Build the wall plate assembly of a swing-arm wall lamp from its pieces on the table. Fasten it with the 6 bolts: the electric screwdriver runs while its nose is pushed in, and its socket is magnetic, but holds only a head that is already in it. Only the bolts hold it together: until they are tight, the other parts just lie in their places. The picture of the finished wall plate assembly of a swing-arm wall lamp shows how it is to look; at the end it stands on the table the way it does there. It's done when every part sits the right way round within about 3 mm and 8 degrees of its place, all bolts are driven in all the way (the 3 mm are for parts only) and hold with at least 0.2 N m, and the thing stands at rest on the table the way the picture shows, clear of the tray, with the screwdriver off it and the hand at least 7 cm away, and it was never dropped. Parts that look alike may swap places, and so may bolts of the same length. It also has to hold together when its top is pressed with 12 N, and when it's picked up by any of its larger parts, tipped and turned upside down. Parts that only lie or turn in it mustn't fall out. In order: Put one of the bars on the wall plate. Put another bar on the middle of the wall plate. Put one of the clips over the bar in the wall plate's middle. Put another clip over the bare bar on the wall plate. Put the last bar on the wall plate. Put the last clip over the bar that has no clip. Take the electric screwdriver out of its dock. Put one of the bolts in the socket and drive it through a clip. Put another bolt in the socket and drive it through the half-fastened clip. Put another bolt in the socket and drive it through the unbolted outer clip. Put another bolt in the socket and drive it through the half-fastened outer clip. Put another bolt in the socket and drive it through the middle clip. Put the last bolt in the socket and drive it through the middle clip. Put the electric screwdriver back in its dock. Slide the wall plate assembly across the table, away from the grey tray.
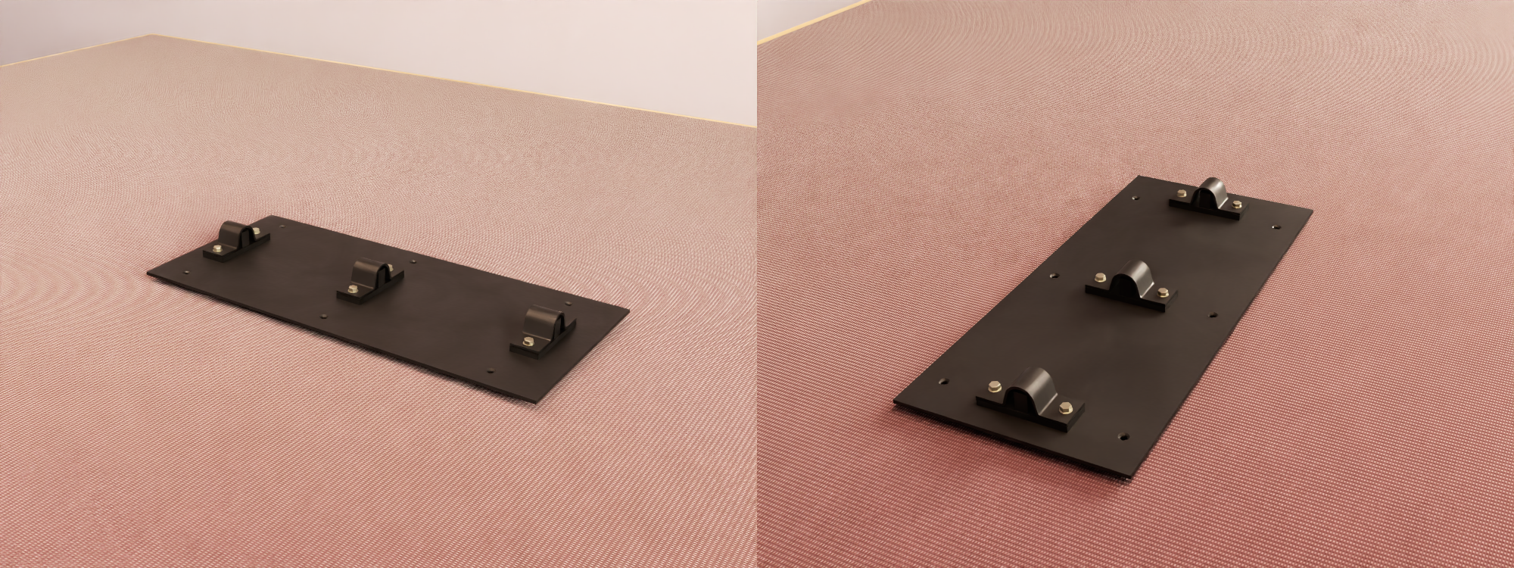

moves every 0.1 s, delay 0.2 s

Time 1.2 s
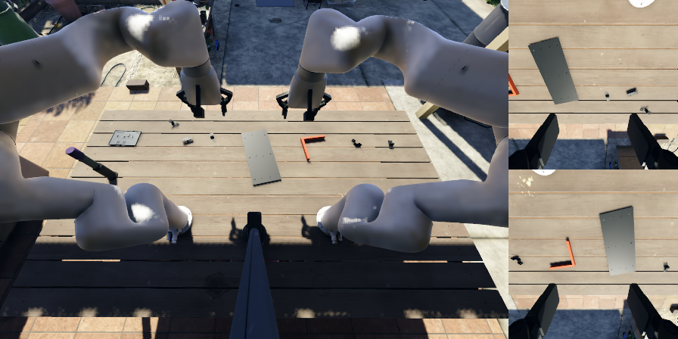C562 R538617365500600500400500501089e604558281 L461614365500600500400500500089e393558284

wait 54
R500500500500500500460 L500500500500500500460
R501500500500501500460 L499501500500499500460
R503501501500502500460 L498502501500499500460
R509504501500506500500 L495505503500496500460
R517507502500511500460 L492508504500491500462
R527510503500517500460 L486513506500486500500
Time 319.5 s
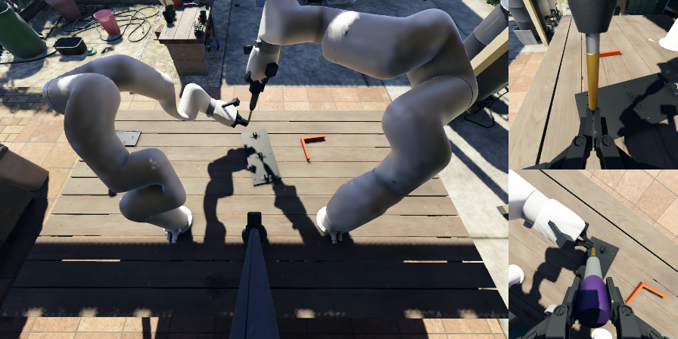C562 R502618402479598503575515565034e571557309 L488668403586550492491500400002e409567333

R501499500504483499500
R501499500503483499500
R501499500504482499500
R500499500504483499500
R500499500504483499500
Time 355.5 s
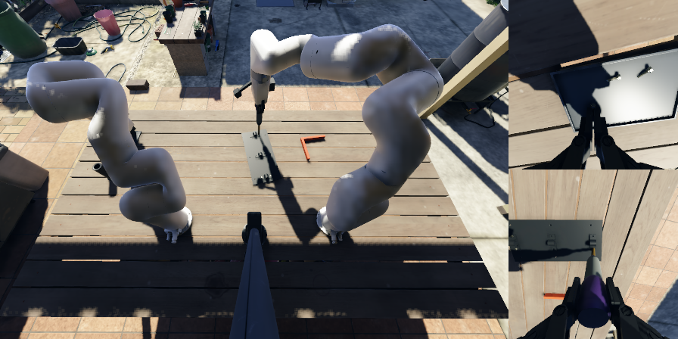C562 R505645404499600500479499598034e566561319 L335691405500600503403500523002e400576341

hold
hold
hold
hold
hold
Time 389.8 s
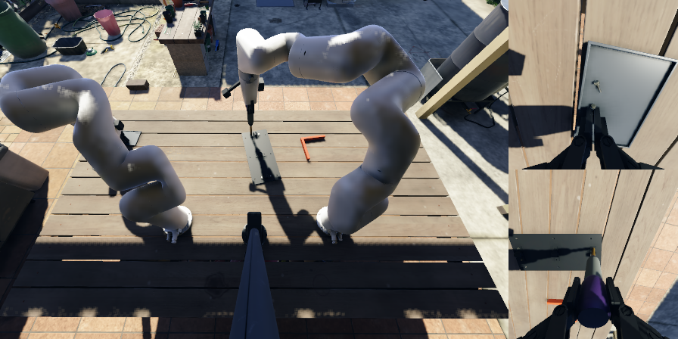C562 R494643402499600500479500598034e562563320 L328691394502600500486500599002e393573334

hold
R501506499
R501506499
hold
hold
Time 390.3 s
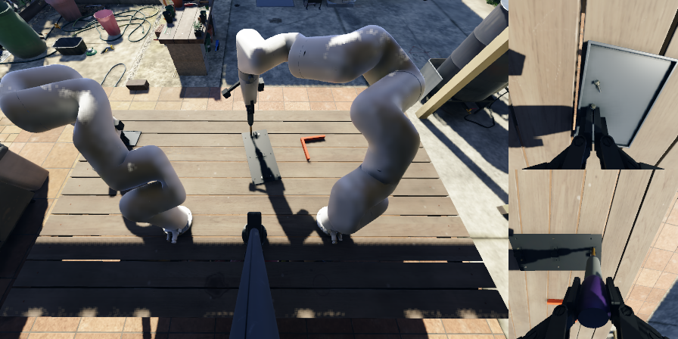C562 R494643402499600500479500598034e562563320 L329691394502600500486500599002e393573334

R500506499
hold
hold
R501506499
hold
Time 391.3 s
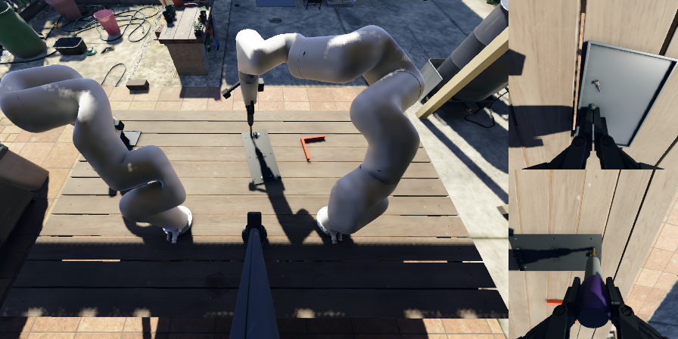C562 R494644402499600500479500598034e562563321 L329691394502600500486500599002e393573334

hold
R500506499
R500507499
hold
hold
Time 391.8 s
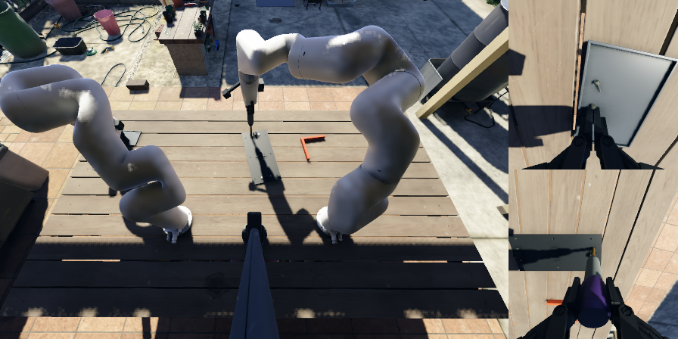C562 R494644402500600500479500598034e562564321 L329691394502600500486500599002e393573334

hold
hold
hold
hold
hold
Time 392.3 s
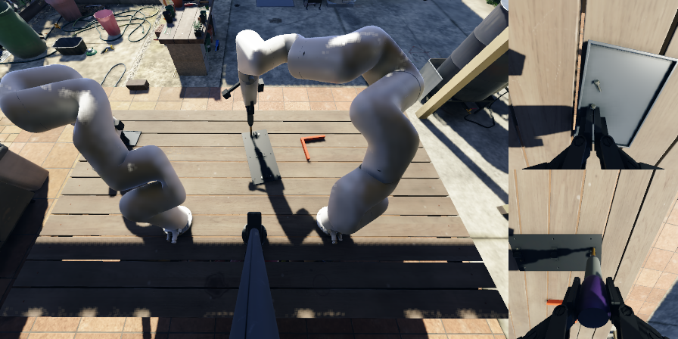C562 R494644402500600500479500598034e562564321 L329691394502600500486500599002e393573334

R500507499
hold
hold
R501506499
hold
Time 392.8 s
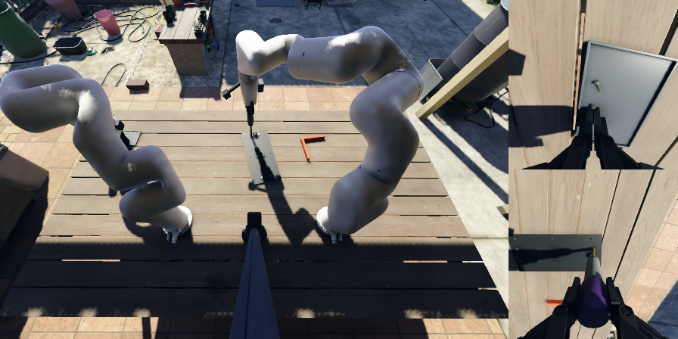C562 R494644402500600500479500598034e561564321 L329691394502600500486500599002e393573334

hold
hold
hold
hold
hold
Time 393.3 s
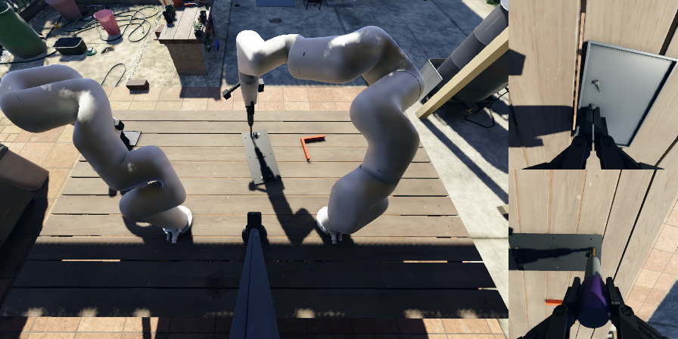C562 R494644402499600500478500598034e562563321 L329691394502600500486500599002e393573334

hold
hold
hold
hold
hold
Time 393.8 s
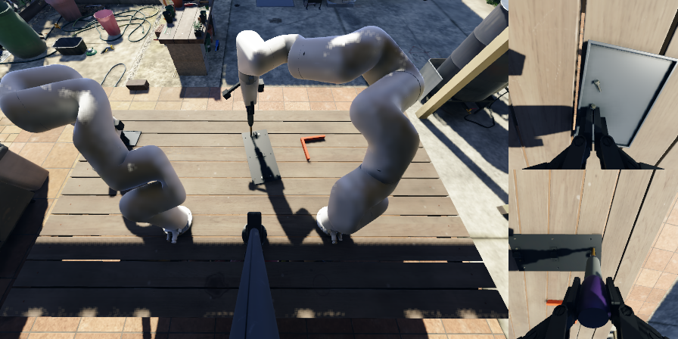C562 R494644402499600500479500598034e562563321 L329691394502600500486500599002e393573334

hold
hold
hold
hold
hold
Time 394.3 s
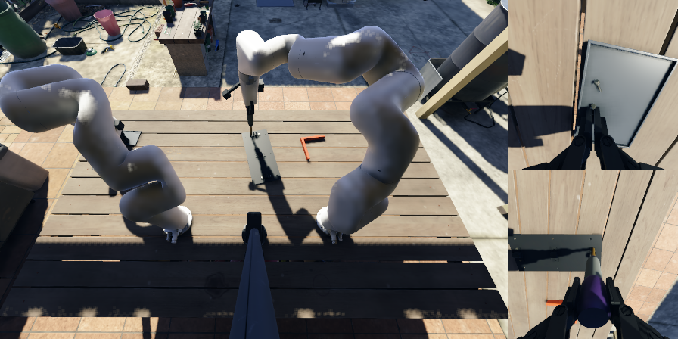C562 R494644402499600500479500598034e562563321 L329691394502600500486500599002e393573334

hold
hold
hold
hold
hold
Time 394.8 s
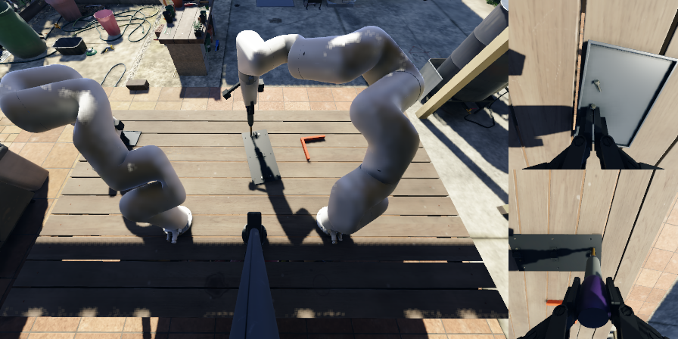C562 R494644402499600500479500598034e562563321 L329691394502600500486500599002e393573334

hold
hold
hold
hold
hold
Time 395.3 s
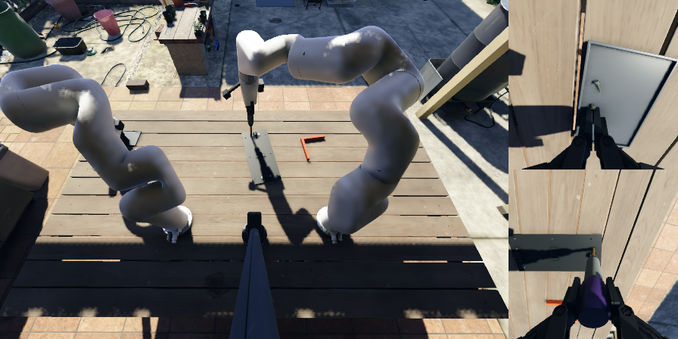C562 R494644402499600500479500598034e562563321 L329691394502600500486500599002e393573334

hold
hold
hold
hold
hold
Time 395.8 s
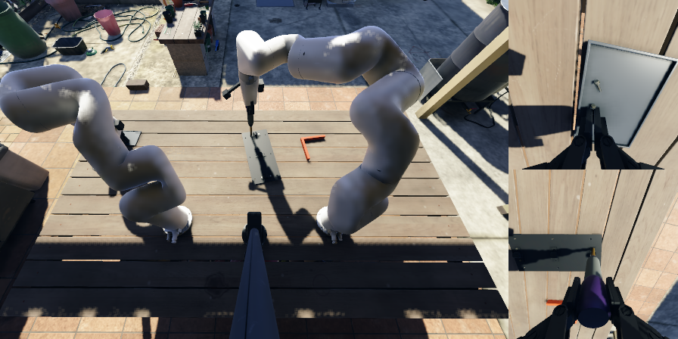C562 R494644402499600500479500598034e562563321 L329691394502600500486500599002e393573334

hold
hold
hold
hold
hold
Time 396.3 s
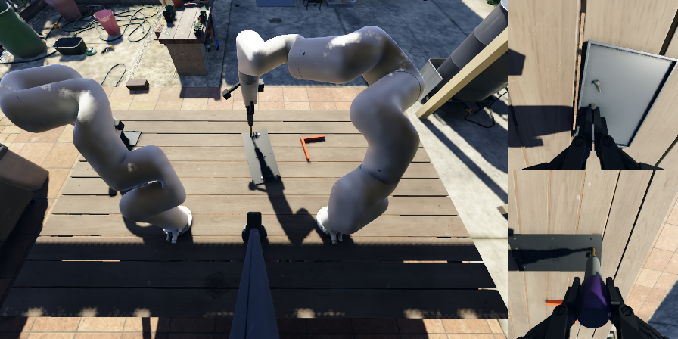C562 R494644402499600500479500598034e562563321 L329691394502600500486500599002e393573334

hold
hold
hold
hold
hold
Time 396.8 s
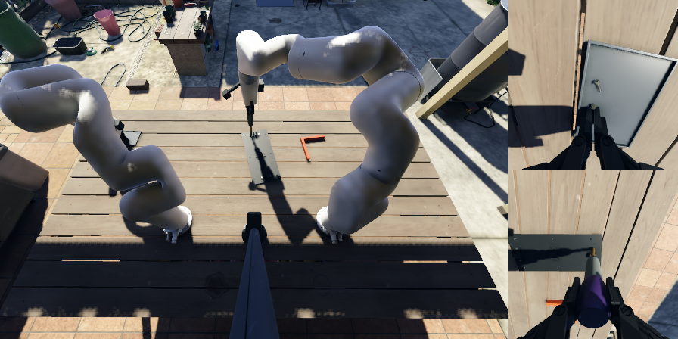C562 R494644402499600500479500598034e562563321 L329691394502600500486500599002e393573334

hold
hold
hold
hold
hold
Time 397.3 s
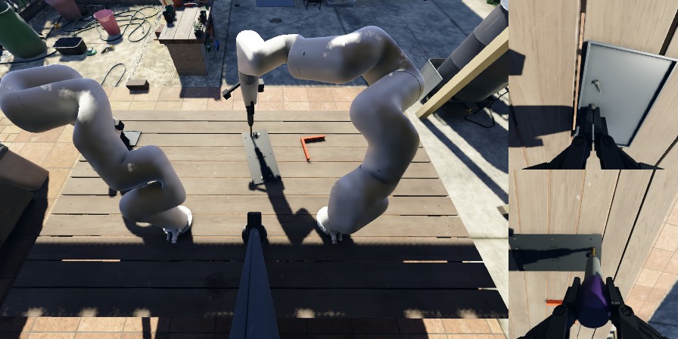C562 R494644402499600500479500598034e562563321 L329691394502600500486500599002e393573334

hold
hold
hold
hold
hold
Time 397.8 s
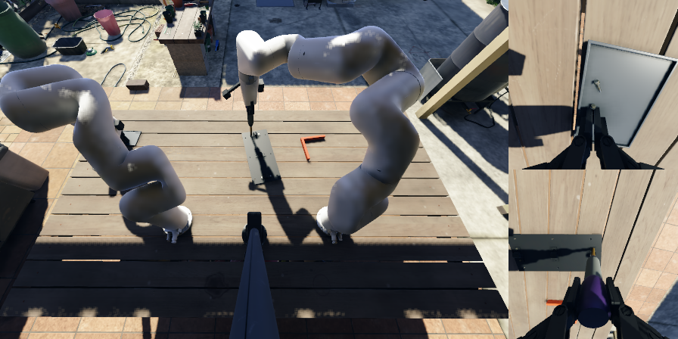C562 R494644402499600500479500598034e562563321 L329691394502600500486500599002e393573334

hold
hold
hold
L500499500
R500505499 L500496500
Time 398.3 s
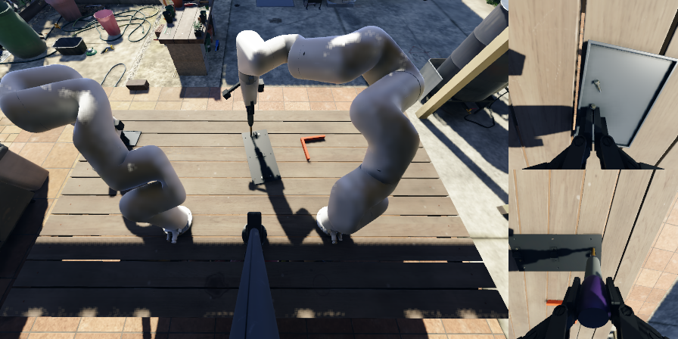C562 R494644402499600500479500598034e562563321 L329691394502600500486500599002e393573334

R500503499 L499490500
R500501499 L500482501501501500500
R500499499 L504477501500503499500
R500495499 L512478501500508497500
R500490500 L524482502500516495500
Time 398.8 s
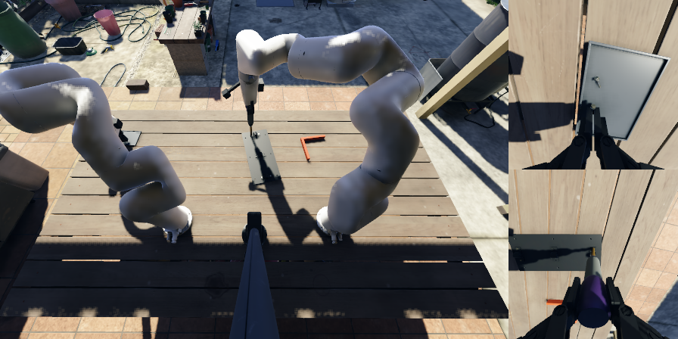C562 R494644402499600500479500598034e562563321 L329686394503600501487499599002e395570331

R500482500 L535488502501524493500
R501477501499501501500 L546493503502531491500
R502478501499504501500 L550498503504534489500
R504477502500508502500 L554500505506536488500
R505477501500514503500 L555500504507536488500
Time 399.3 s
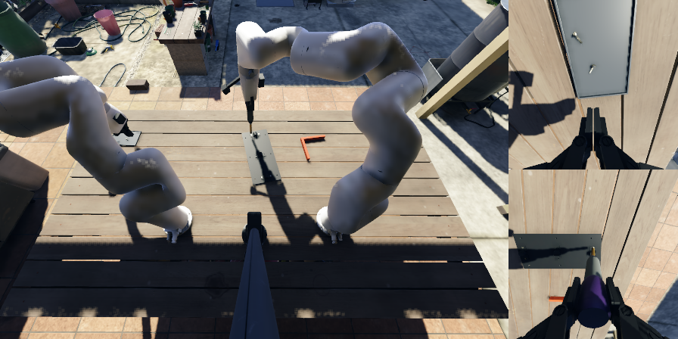C562 R494637402498600499481500598034e563563320 L347678395515599499528496596000e398565325

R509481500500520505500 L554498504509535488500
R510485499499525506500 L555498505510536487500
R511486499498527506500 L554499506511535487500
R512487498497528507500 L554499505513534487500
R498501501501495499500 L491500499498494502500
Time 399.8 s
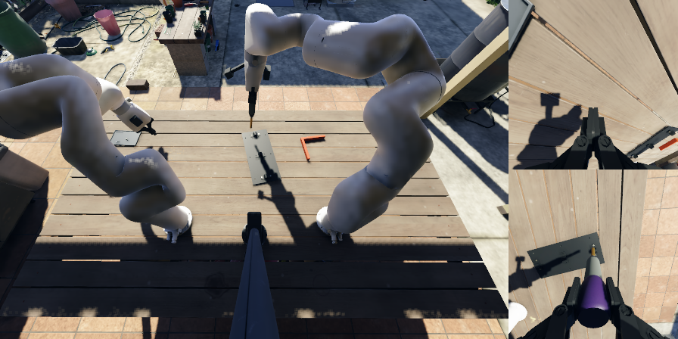C562 R498627402490599501516501599034e567559314 L377678397536593497579471554000e401563322

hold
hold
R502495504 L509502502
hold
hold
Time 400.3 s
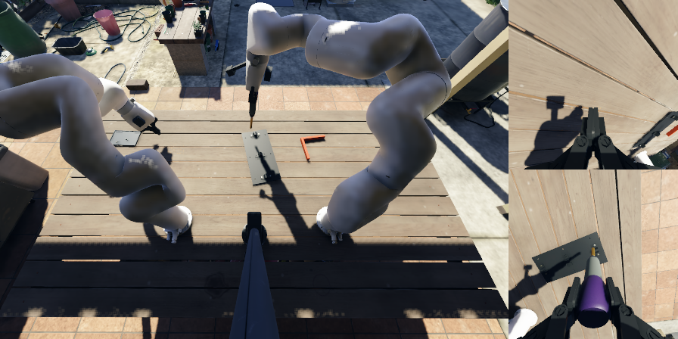C562 R499626403490599502517500598034e567559314 L379678398537593497580470552000e401563322

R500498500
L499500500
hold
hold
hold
